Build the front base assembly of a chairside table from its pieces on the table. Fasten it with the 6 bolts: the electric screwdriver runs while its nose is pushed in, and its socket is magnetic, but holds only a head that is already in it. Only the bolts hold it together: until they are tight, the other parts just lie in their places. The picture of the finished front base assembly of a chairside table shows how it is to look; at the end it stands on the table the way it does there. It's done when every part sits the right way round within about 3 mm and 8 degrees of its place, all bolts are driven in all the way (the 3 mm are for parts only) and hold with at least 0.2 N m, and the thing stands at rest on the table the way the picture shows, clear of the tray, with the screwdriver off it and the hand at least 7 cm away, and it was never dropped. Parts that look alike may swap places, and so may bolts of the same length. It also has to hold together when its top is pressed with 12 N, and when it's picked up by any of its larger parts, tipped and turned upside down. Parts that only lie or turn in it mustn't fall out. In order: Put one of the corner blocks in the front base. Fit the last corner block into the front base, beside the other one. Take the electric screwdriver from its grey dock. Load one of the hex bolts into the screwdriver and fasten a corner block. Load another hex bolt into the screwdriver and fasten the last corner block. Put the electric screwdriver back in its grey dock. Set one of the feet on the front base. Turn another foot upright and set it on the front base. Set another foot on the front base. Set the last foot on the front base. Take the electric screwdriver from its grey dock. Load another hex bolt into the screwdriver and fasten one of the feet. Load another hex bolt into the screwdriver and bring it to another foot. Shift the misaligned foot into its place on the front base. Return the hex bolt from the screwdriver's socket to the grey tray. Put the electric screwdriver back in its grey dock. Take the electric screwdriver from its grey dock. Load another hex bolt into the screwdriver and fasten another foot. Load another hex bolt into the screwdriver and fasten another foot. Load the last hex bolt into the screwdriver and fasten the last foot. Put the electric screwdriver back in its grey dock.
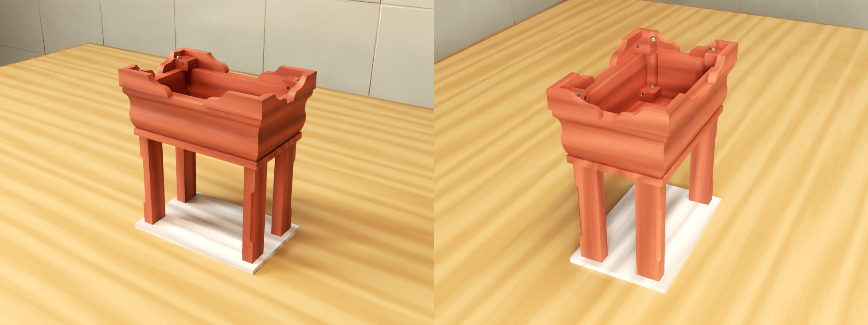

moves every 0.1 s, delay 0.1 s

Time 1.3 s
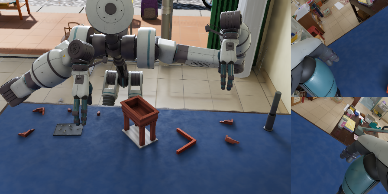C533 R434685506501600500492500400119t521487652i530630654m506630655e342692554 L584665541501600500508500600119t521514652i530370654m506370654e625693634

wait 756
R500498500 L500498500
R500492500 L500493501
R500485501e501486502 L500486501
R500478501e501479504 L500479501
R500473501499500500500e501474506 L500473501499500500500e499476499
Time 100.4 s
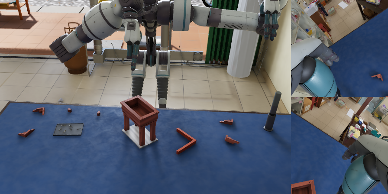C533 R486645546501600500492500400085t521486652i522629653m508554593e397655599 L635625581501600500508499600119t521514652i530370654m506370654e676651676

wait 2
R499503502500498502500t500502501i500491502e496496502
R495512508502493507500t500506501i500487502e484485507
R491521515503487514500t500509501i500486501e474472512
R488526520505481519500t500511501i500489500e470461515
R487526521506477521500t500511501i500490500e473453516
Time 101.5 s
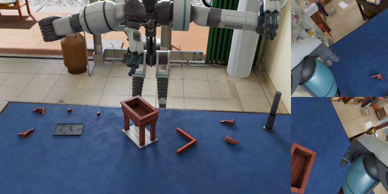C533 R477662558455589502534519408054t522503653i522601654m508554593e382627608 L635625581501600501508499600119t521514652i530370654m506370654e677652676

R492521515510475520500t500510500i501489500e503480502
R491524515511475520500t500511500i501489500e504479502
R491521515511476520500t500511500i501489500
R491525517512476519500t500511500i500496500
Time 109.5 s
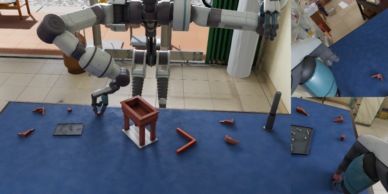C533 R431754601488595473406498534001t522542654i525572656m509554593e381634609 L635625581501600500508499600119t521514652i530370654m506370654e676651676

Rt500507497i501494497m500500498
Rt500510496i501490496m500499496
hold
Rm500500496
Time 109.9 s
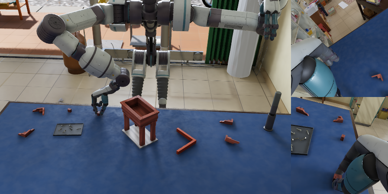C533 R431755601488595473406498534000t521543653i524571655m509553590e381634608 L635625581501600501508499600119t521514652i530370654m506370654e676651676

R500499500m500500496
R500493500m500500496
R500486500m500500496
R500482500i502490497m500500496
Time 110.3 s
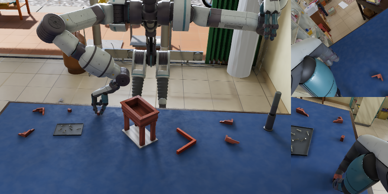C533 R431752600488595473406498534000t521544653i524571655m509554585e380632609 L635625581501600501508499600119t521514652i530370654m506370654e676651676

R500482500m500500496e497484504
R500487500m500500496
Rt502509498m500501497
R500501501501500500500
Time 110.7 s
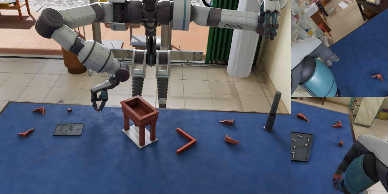C533 R431747601488595473406498534000t521543653i525571655m509554580e380627610 L635625581501600500508499600119t521514652i530370654m506370654e676652676

Rm500502499
hold
Rt501510497
hold
hold
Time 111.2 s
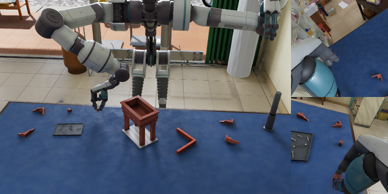C533 R431747601488596473406498534000t522543653i525571655m509556579e380627610 L635625581501600500508499600119t521514652i530370654m506370654e676652676

hold
Rt502509497
hold
hold
hold
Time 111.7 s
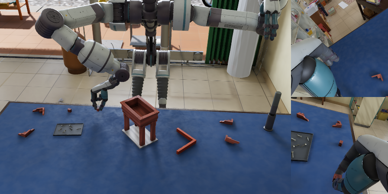C533 R431747601488596473406498534000t522543653i525571655m509556579e380627610 L635625581501600500508499600119t521514652i530370654m506370654e676652676

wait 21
R501494499499501499500
R502482499496504498500
R504471498492509497500
R508466496485516494500t502509498
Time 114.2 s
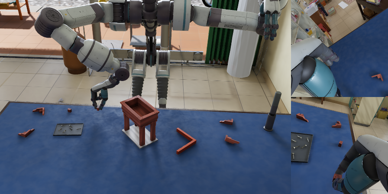C533 R431742600488595470407500537000t522543653i525571655m509556579e377624613 L635625581501600501508499600119t521514652i530370654m506370654e676652676

R512467494481522492500
R513470494480524491500
R513473494480525491500
R512475495481526491500e495494506
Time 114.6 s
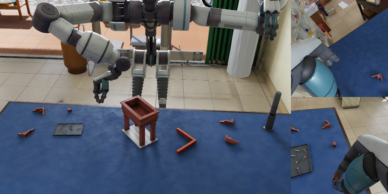C533 R436728597486586450424522560000t522543653i525571655m509556579e373622617 L635625581501600500508499600119t521514652i530370654m506370654e676652676

R512476495482526490500
R511477496483526490500
R512476494483527490500
R511480495484528490500
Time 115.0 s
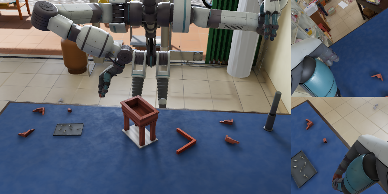C533 R440718595475573437454548575000t522543653i525571655m509556579e372620619 L635625581501600500508500600119t521514652i530370654m506370654e677651676

R512481493485528489500
R513481491486528489500e498495503
R514482490486528489500
R515482490487528489500
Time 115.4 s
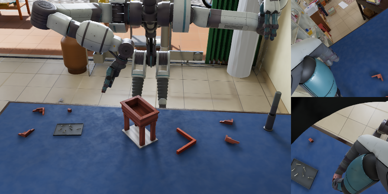C533 R445709592459565436493568573000t522543653i525571655m509556579e371618620 L635625581501600500508499600119t521514652i530370654m506370654e677651676

R516485489488529488500
R516486488489529488500e502497499
R517488487490529488500
R518489485491529488500
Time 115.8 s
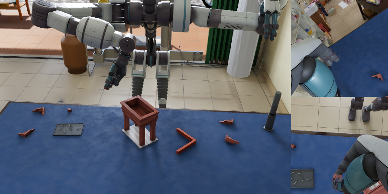C533 R451703587443562446532577555000t522543653i525571655m509556579e372617619 L635625581501600500508500600119t521514652i530370654m506370654e676651676

R519493485492530488500
R519493484493530488500e504500496
R519495484494530488500
R520496484494530487500
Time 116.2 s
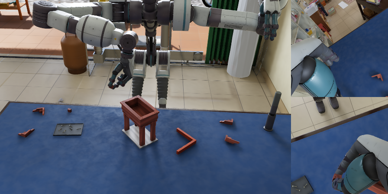C533 R458699582435567466562574526000t522543653i525571655m509556579e374617617 L635625581501600500508500600119t521514652i530370654m506370654e676651676

R519501485495530487500
R518497483496530487500e500504499
R518498483497530487500
R519499483498530487500
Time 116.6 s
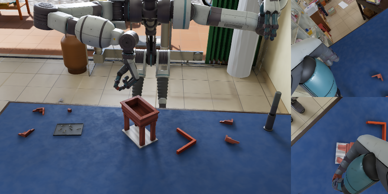C533 R466699576437577490578562491000t522543653i525571655m509556579e375620616 L635625581501600501508499600119t521514652i530370654m506370654e676652676

R519500482499530487500
R518501482500530487500e499507499
R518501481500530487500
R519501481501531487500
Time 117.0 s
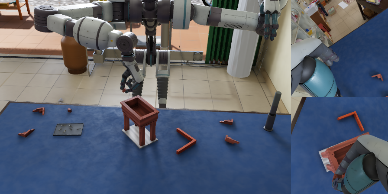C533 R474699570453587514576548456000t522543653i525571655m509556579e375624615 L635625581501600501508499600119t521514652i530370654m506370654e676652676

R520499480502531486500e500509498
R522501480503530486500
R521507483504529486500
R517514486505529486500e496516501
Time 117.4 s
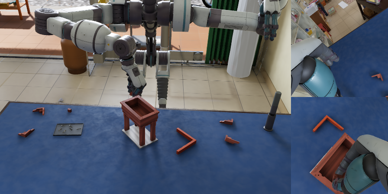C533 R484699563481592533558538428000t522543653i525571655m509556579e376628613 L635625581501600501508499600119t521514652i530370654m506370654e677651676

R510529493505525488500
R504535500503517492500
R501535505502509496500
R500529506e497514503
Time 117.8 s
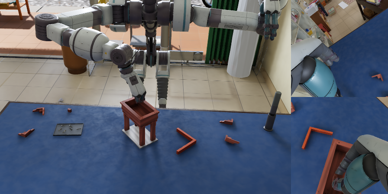C533 R489709561505591541540536415000t522543653i525571655m509556579e374637614 L635625581501600500508499600119t521514652i530370654m506370654e676651676

R500520504
R500509502
hold
R500499500
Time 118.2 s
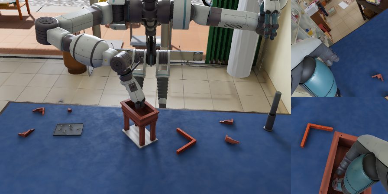C533 R489717562506591541539536415000t522543653i525571655m509556579e374639614 L635625581501600501508499600119t521514652i530370654m506370654e676652676

hold
hold
hold
hold
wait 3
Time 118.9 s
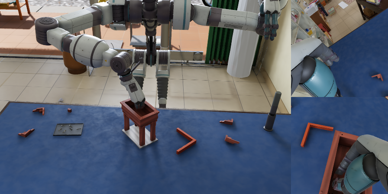C533 R489716562506591541539536415000t522543653i525571655m509556579e374639614 L635625581501600500508499600119t521514652i530370654m506370654e676652676

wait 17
R500501501
R500503502
R500504502
R501504503
R501503503
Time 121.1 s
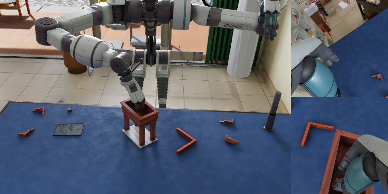C533 R489717563506591541539536415000t522543653i525571655m509556579e374639615 L635625581501600500508499600119t521514652i530370654m506370654e676652676

R501503503
R500503503
R500504503
R500504503500500499500
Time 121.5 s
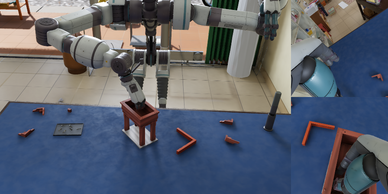C533 R490719564506591541539536415000t522543653i525571655m509556579e373640615 L635625581501600500508499600119t521514652i530370654m506370654e676652676

R501503501
R500502500
R500502500
R500502501
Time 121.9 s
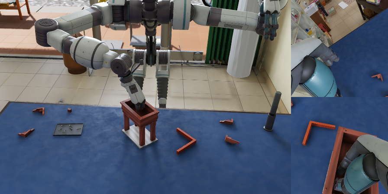C533 R490720565507591541539535415000t522543653i525571655m509556579e373641615 L635625581501600500508499600119t521514652i530370654m506370654e676652676

R500502501
hold
R500502500
R500502500
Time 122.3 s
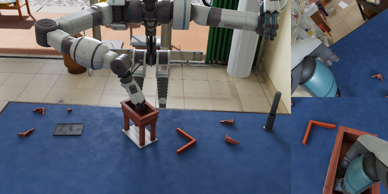C533 R490720565507591541539535415000t522543653i525570655m509556579e373641615 L635625581501600500508499600119t521514652i530370654m506370654e676652676

R499502500
R500500500
hold
hold
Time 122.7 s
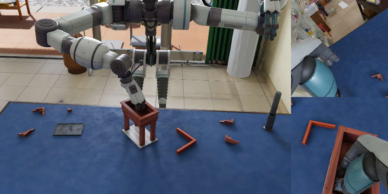C533 R490720565507591541539535415000t522543653i525570655m509556579e373641615 L635625581501600500508499600119t521514652i530370654m506370654e676652676

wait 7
Ri501491497
Rt501504499i500496499
Rt500499500i501500500
Ri500501500
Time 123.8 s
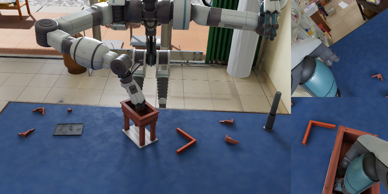C533 R490720565507591541539535415000t522542654i525570655m509556579e373641615 L635625581501600500508499600119t521514652i530370654m506370654e676652676

Ri500501500
Rt501500500i499501500
Rt501499500i500502500
Rt501496500i500505500
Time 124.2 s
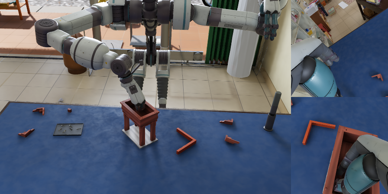C533 R490720565507591541539535415002t522541654i525571655m509556579e373641615 L635625581501600500508499600119t521514652i530370654m506370654e676652676

Ri500506500
Rt500496499i499506500
hold
R500499500
